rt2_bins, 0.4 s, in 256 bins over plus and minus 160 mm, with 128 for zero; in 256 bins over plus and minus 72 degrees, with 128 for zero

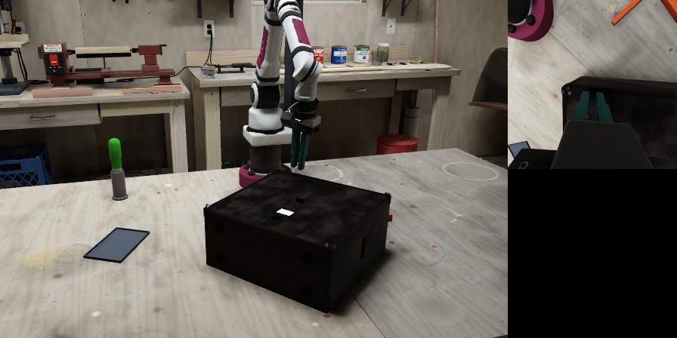R 300 -1 169, -18 0 -98, 79 60 -14, 10. Camera 1333 -389 553, -91 24 -34, 26 97 0

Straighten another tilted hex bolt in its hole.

0 102 113 125 133 137 152 223
